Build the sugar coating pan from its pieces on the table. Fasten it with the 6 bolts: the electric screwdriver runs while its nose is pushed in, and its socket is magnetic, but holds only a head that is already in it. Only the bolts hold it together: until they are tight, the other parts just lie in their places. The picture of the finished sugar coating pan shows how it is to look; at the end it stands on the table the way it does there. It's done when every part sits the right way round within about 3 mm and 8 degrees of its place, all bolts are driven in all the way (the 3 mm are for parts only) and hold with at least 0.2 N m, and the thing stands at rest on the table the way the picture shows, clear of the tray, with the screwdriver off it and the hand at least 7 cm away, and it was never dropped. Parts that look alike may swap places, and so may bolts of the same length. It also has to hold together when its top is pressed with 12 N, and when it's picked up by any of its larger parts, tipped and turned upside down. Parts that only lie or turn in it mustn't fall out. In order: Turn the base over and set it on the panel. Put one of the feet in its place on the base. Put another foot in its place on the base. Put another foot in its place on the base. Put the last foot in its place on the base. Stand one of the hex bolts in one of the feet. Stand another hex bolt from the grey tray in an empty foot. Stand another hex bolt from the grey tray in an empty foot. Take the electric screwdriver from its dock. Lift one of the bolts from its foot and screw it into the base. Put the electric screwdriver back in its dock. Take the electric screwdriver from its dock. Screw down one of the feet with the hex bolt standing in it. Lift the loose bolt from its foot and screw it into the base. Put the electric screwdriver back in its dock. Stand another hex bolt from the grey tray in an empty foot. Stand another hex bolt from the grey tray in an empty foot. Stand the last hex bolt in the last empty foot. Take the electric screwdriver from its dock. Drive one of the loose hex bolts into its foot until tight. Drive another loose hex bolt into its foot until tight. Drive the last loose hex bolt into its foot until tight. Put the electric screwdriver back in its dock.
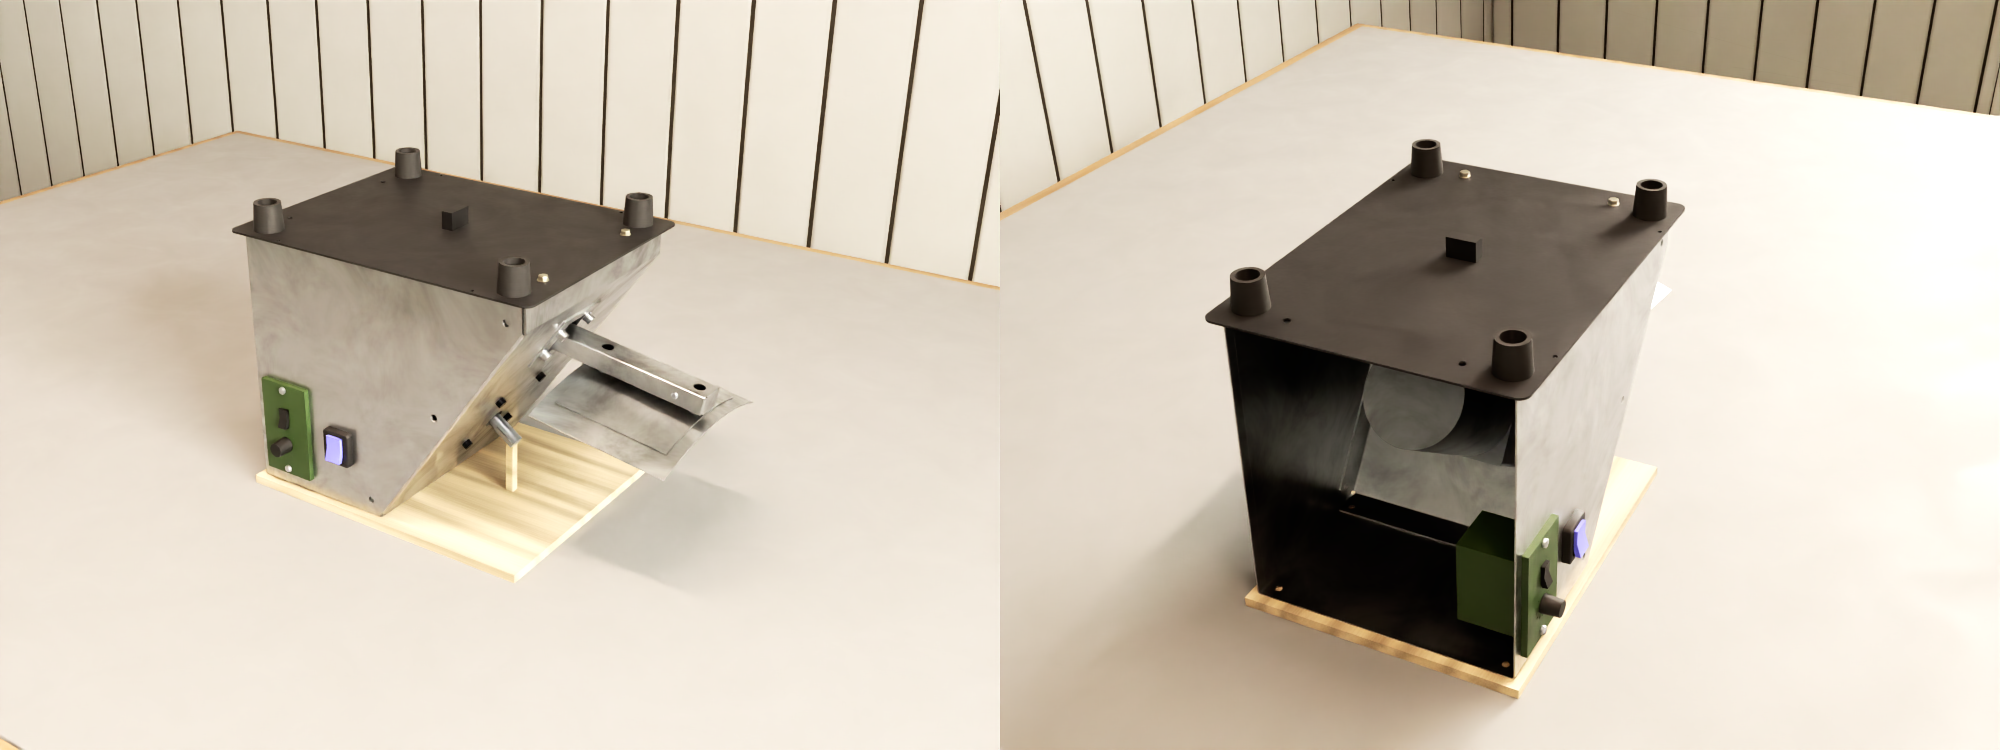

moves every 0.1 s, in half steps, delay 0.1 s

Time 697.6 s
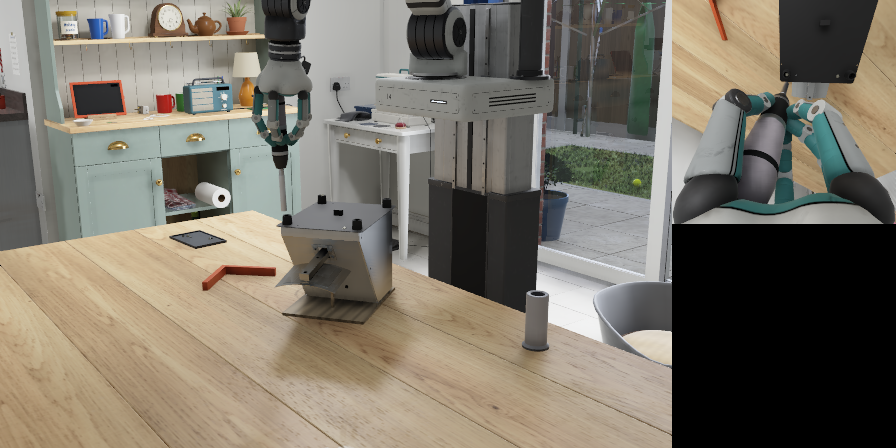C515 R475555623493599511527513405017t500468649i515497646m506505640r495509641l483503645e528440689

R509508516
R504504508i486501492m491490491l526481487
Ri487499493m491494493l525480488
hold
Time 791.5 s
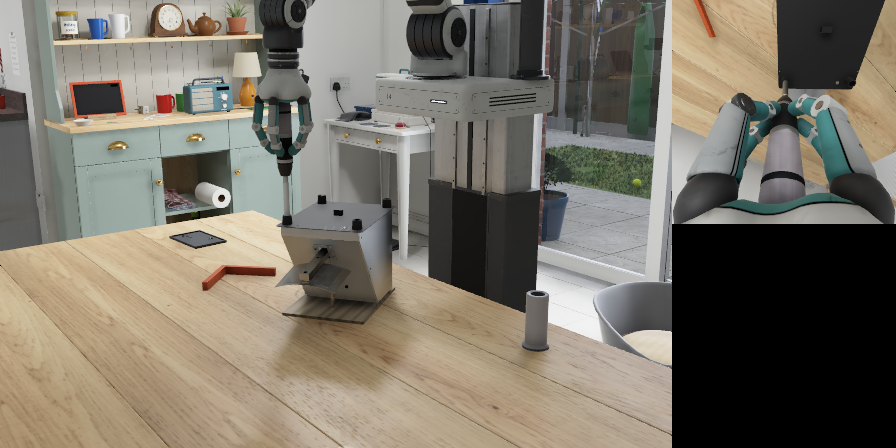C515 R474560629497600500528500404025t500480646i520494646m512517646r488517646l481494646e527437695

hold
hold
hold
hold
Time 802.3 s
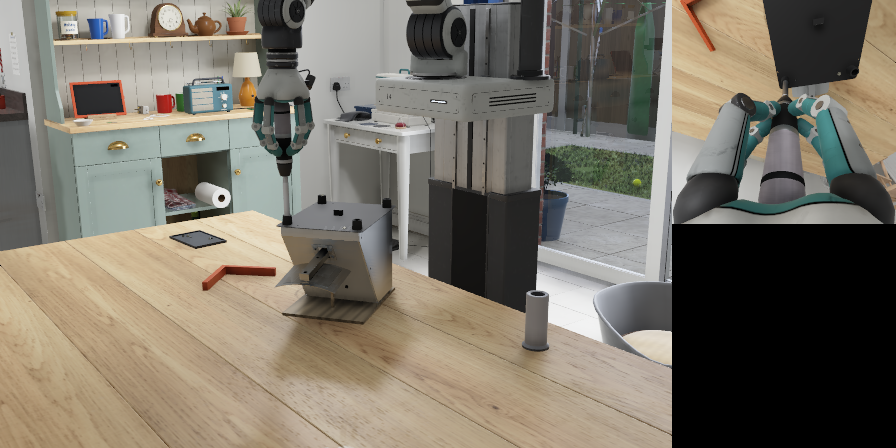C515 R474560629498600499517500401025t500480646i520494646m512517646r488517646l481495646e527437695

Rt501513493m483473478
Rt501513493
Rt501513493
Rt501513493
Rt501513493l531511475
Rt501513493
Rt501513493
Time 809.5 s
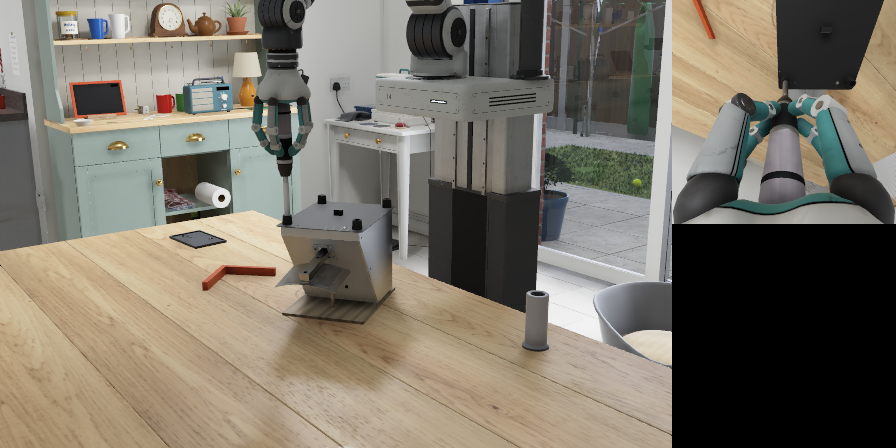C515 R474560629498600500527501404025t500480646i520494646m512517646r488517646l481495646e527437694

Rt501513493
Rt501513493
Rt501513493l531511475
Rt501513493
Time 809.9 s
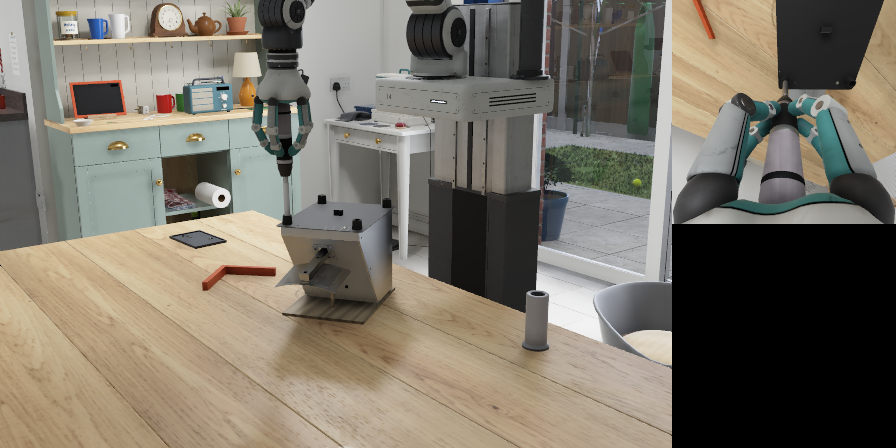C515 R474560629498600500527501404025t500480646i520494646m512517646r488517646l481494646e527437694

Rt501513493
Rt501513493
Rt501513493m482474477
Rt501513493
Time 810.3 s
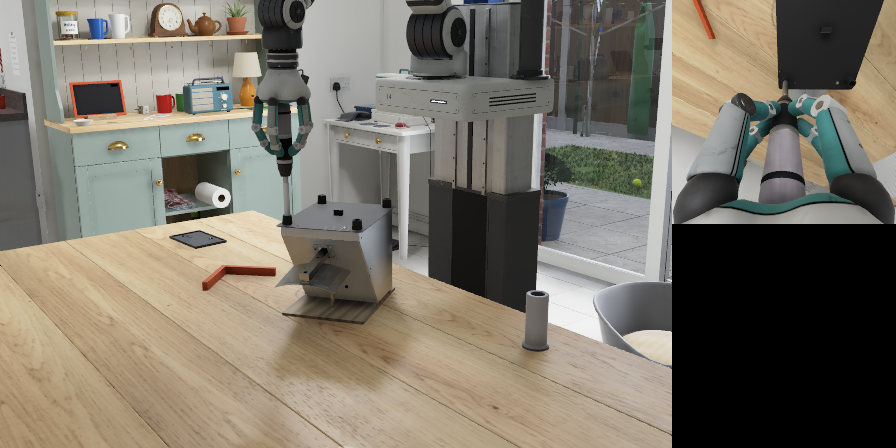C515 R474560629498600500527501404025t500480646i520494646m512517646r488517646l481494646e527437694

Rt501513493
Rt501513493
Rt501513493
Rt501513493
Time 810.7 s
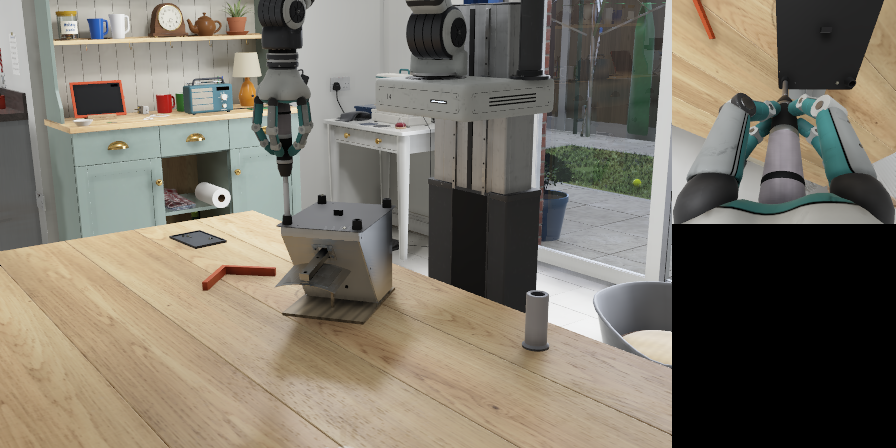C515 R474560629498600500527501404025t500480646i520494646m512517646r488517646l481494646e527437694

Rt501513493
Rt501513493
Rt501513493
Rt501513493
Rt501513493
Rt501513493
Rt501513493i474511482
Rt501513493
Rt501513493
Rt501513493
Rt501513493
Rt501513493
Rt501513493
Rt501513493
Rt501513493
Rt501513493
Rt501513493
Rt501513493
Rt501513493
Rt501513493
Rt501513493
Rt501513493
Rt501513493
Rt501513493
Rt501513493
Rt501513493
Rt501513493
Rt501513493m483473477
Rt501513493
Rt501513493
Rt501513493
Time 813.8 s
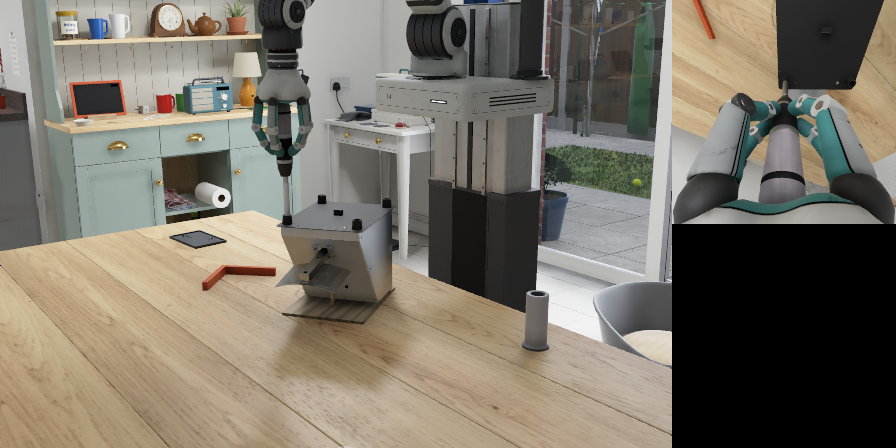C515 R474560629498600500527501404025t500480646i520494646m512517646r488517646l481494646e527437694

Rt501513493
Rt501513493
Rt501513493
Rt501513493m483473478
R501494503t501513493
Rt501513493
R501496503t501513493
Rt501513493
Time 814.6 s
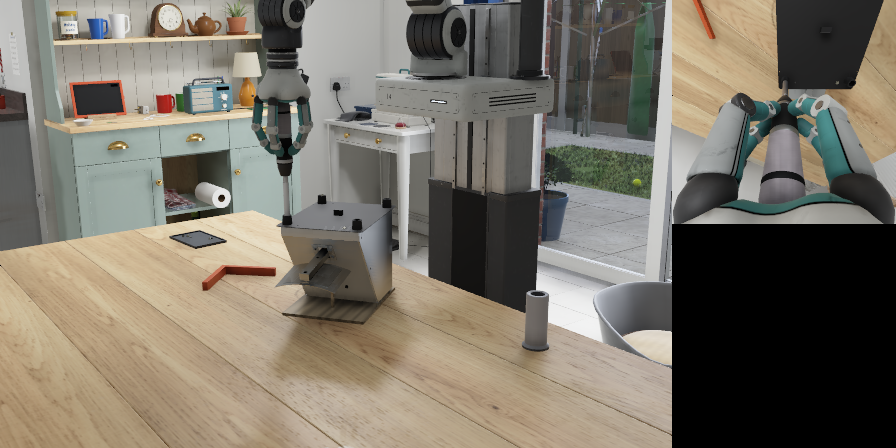C515 R474560629498600500527501404025t500480646i520494646m512517646r488517646l481494646e527437694

Rt501513493
Rt501513493
Rt501513493
Rt501513493
Rt501513493
Rt501513493
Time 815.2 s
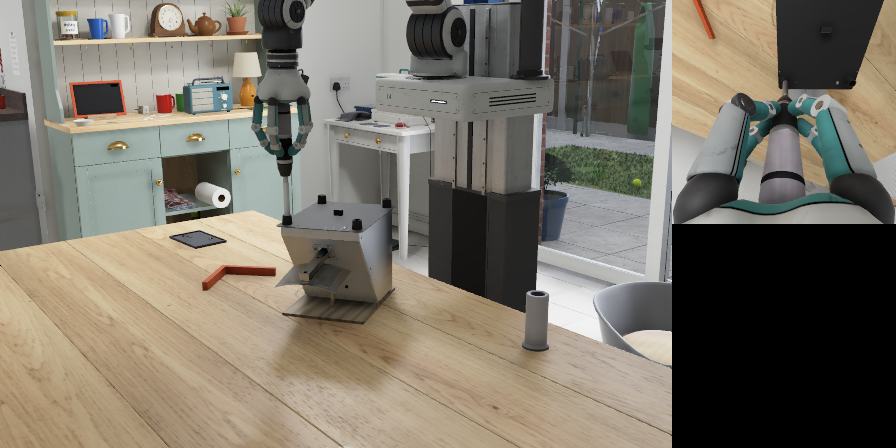C515 R474560629498600500527501404025t500480646i520494646m512517646r488517646l481494646e527437694

Rt501513493i474512482
R501494503t501513493
R502492504t501513493
R502490504498484499500t501513493
R501492503498462499500t501513493
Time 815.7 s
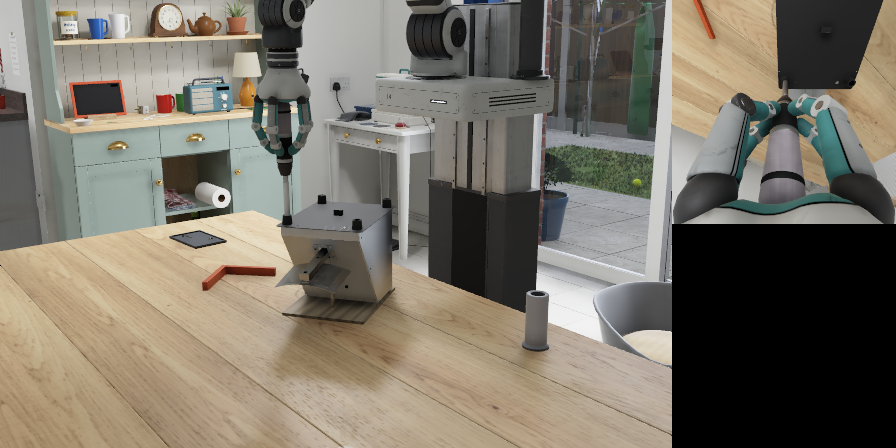C515 R474559629498600500528501404025t500480646i520494646m512517646r488517646l481494646e527437694

R501496503499464502500t501513493
R501498503499482502500t501513493
R501498503t501513493
R501498503t501513493
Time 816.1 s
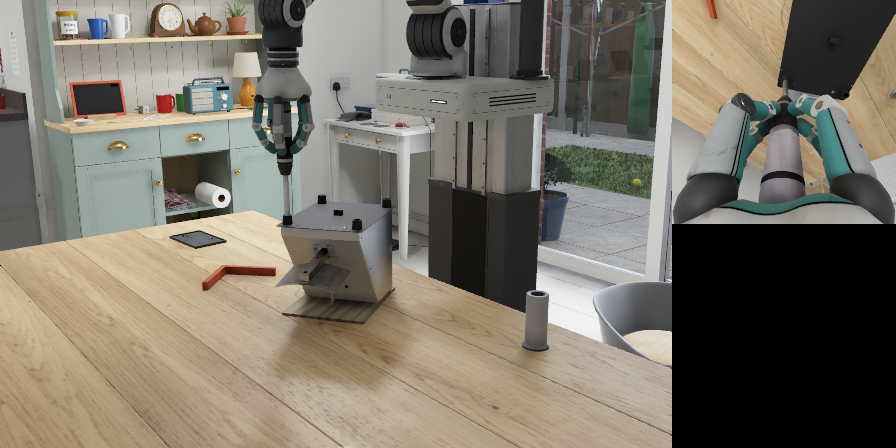C515 R474559629498600499547500412025t500480646i520494646m512517646r488517646l481494646e527437695

R501498503t501513493
R501498503t501513493
Rt501513493i475512482
Rt501513493i475512483
Rt501513493i475512482
Rt501513493
Rt501513493l530511476
